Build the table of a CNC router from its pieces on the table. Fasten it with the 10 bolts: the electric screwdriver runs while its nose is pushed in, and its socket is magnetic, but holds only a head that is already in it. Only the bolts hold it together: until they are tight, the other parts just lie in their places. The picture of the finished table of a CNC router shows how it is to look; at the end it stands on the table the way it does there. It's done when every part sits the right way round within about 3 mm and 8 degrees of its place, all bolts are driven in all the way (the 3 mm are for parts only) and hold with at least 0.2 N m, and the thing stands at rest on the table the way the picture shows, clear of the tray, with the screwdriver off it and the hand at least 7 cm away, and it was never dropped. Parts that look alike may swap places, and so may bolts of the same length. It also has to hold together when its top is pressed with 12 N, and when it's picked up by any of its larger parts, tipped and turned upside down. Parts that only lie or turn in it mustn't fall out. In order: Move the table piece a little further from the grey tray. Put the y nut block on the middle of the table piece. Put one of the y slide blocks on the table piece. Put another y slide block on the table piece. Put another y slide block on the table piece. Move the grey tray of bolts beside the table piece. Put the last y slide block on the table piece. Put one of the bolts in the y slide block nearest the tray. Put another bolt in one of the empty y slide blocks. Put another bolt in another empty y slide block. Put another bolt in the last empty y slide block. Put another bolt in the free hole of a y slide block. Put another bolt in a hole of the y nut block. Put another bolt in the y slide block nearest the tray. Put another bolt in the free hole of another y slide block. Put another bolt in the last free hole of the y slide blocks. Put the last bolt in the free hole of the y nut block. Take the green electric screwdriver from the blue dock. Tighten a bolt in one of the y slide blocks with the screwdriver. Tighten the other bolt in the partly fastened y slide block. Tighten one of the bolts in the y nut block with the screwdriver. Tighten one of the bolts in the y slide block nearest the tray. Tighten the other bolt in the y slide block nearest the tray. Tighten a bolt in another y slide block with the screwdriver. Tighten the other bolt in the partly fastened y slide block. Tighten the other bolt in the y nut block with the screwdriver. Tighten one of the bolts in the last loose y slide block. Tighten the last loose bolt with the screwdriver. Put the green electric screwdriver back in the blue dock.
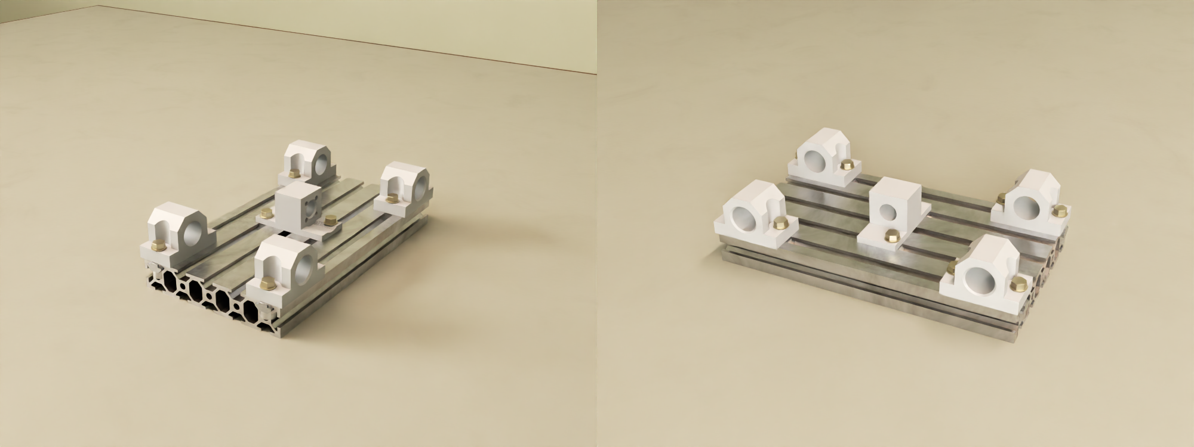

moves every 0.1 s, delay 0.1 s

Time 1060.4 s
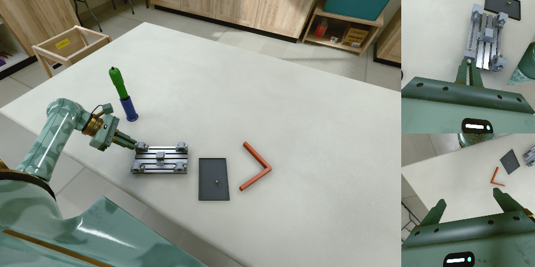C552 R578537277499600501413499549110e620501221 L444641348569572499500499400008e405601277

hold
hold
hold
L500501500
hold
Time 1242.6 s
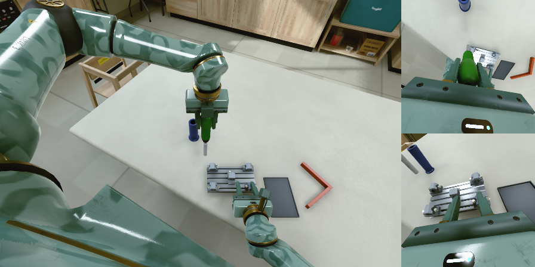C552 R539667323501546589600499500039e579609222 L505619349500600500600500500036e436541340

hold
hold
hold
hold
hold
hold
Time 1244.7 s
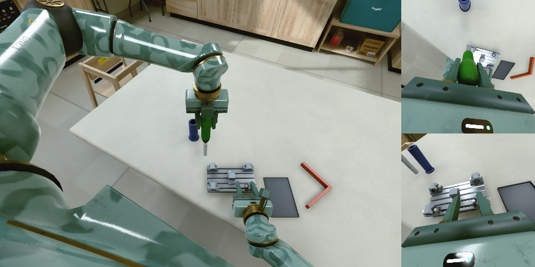C552 R539667323501546589600499500039e579609222 L505619349500600500600500500036e436541340

hold
hold
hold
hold
hold
hold
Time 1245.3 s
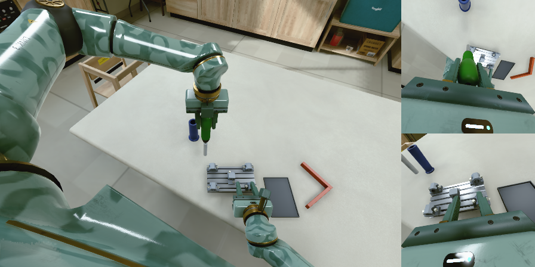C552 R539667323501546589600499500039e579609222 L505619349500600500600500500036e436541340

hold
hold
hold
hold
hold
hold
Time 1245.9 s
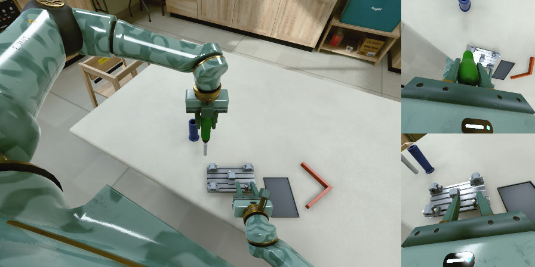C552 R539667323501546589600499500039e579609222 L505619349500600500600500500036e436541340

hold
hold
hold
hold
hold
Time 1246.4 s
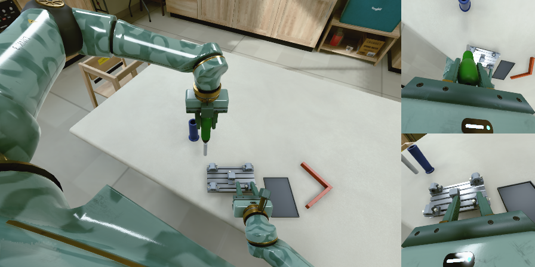C552 R539667323501546589600499500039e579609222 L505619349500600500600500500036e436541340

hold
hold
hold
hold
hold
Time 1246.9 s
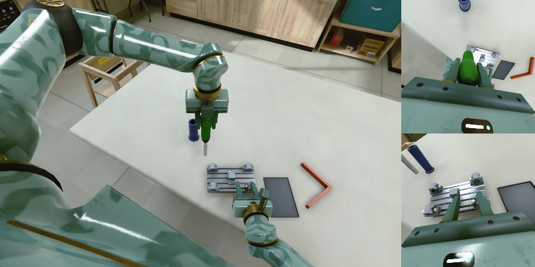C552 R539667323501546589600499500039e579609222 L505619349500600500600500500036e436541340

hold
hold
hold
hold
hold
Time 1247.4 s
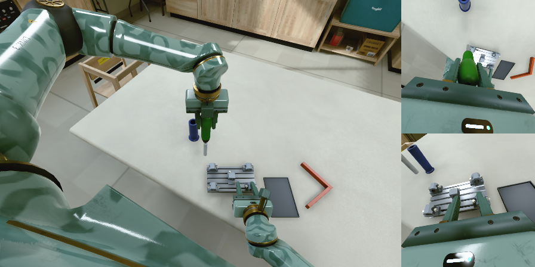C552 R539667323501546589600499500039e579609222 L505619349500600500600500500036e436541340

hold
hold
hold
hold
hold
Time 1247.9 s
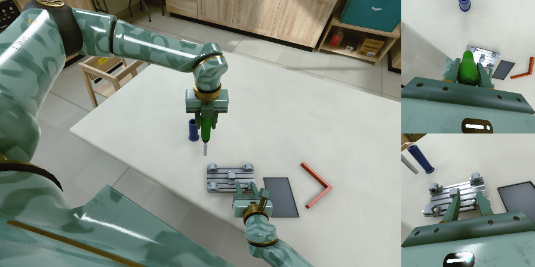C552 R539667323501546589600499500039e579609222 L505619349500600500600500500036e436541340

hold
hold
hold
hold
hold
hold
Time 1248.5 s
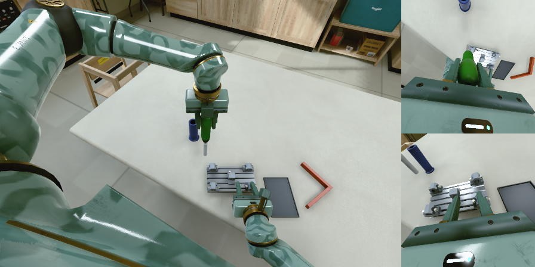C552 R539667323501546589600499500039e579609222 L505619349500600500600500500036e436541340

hold
hold
hold
hold
hold
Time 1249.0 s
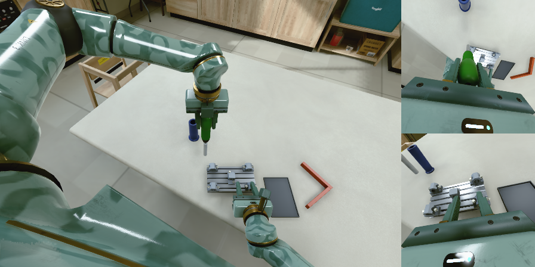C552 R539667323501546589600499500039e579609222 L505619349500600500600500500036e436541340

hold
hold
hold
hold
hold
hold
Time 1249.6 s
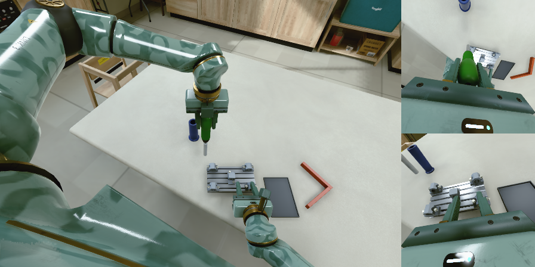C552 R539667323501546589600499500039e579609222 L505619349500600500600500500036e436541340

hold
hold
hold
hold
hold
hold
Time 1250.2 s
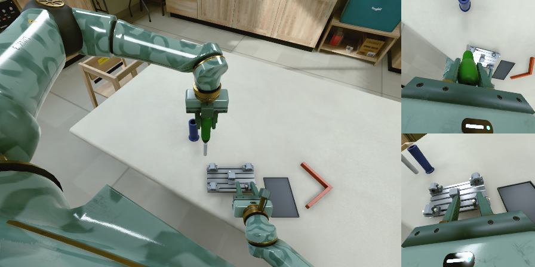C552 R539667323501546589600499500039e579609222 L505619349500600500600500500036e436541340

hold
hold
hold
hold
hold
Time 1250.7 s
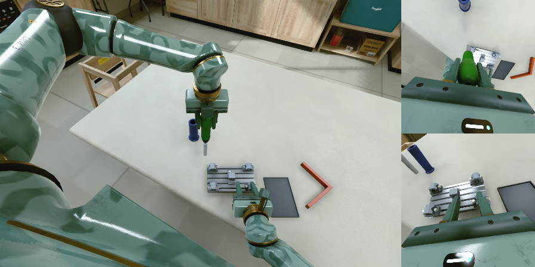C552 R539667323501546589600499500039e579609222 L505619349500600500600500500036e436541340

hold
hold
hold
hold
hold
hold
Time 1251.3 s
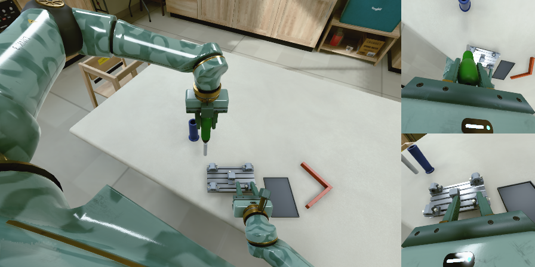C552 R539667323501546589600499500039e579609222 L505619349500600500600500500036e436541340

hold
hold
hold
hold
hold
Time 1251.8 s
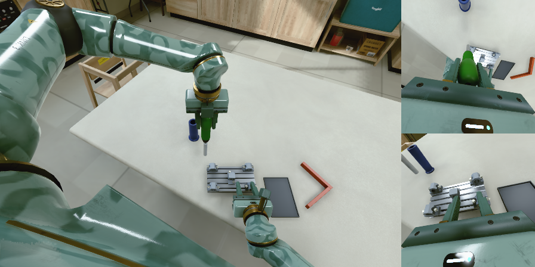C552 R539667323501546589600499500039e579609222 L505619349500600500600500500036e436541340

hold
hold
hold
hold
hold
hold
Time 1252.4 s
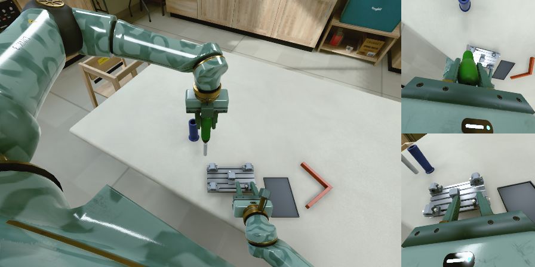C552 R539667323501546589600499500039e579609222 L505619349500600500600500500036e436541340

hold
hold
hold
hold
hold
hold
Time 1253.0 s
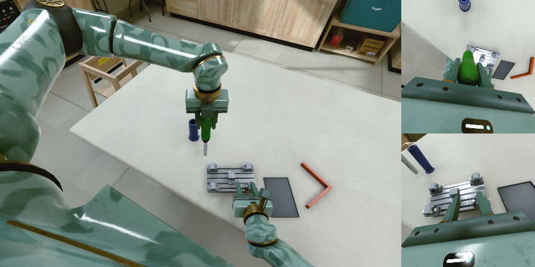C552 R539667323501546589600499500039e579609222 L505619349500600500600500500036e436541340

hold
hold
hold
hold
hold
hold
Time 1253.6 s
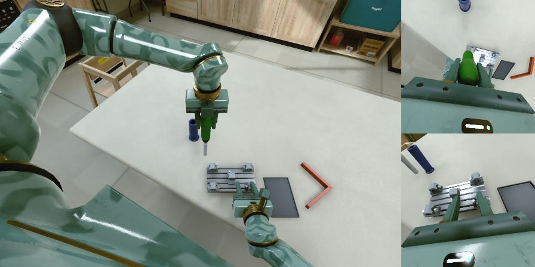C552 R539667323501546589600499500039e579609222 L505619349500600500600500500036e436541340

hold
hold
hold
hold
hold
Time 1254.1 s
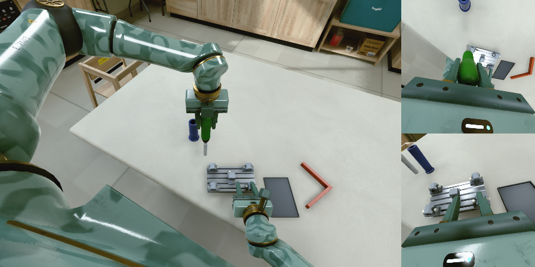C552 R539667323501546589600499500039e579609222 L505619349500600500600500500036e436541340

hold
hold
hold
hold
hold
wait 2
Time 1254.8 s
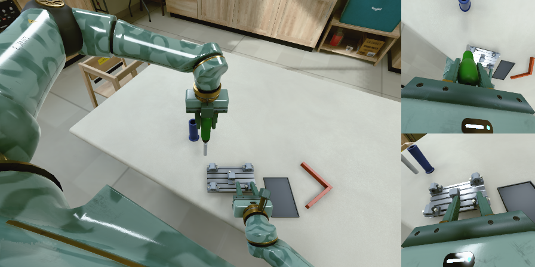C552 R539667323501546589600499500039e579609222 L505619349500600500600500500036e436541340

hold
hold
hold
hold
hold
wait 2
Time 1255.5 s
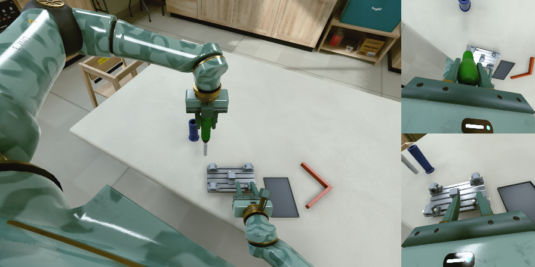C552 R539667323501546589600499500039e579609222 L505619349500600500600500500036e436541340

hold
hold
hold
hold
hold
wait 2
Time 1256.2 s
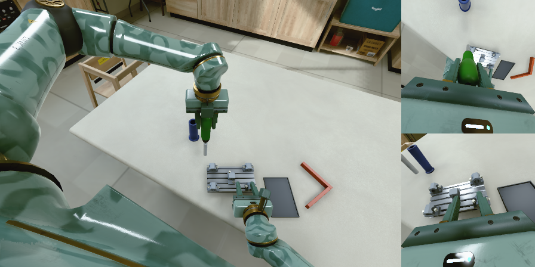C552 R539667323501546589600499500039e579609222 L505619349500600500600500500036e436541340

hold
hold
hold
hold
hold
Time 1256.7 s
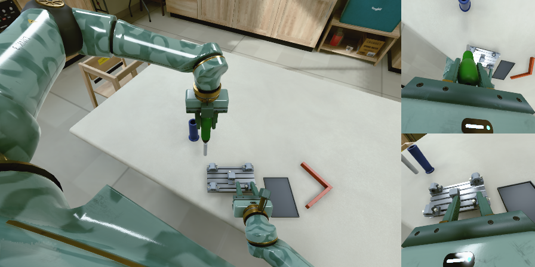C552 R539667323501546589600499500039e579609222 L505619349500600500600500500036e436541340

hold
hold
hold
hold
hold
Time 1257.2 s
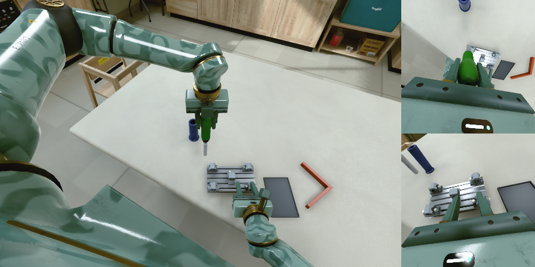C552 R539667323501546589600499500039e579609222 L505619349500600500600500500036e436541340

hold
hold
hold
hold
hold
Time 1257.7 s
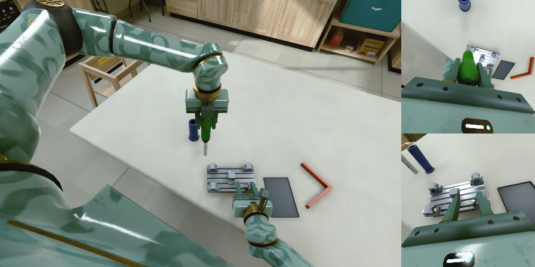C552 R539667323501546589600499500039e579609222 L505619349500600500600500500036e436541340

hold
hold
hold
hold
hold
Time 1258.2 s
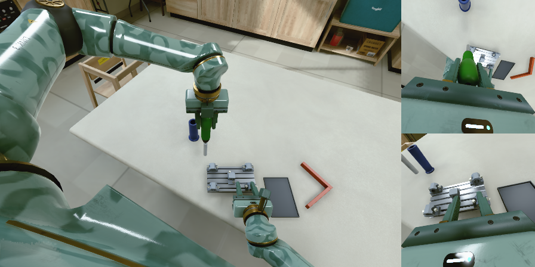C552 R539667323501546589600499500039e579609222 L505619349500600500600500500036e436541340

hold
hold
hold
hold
hold
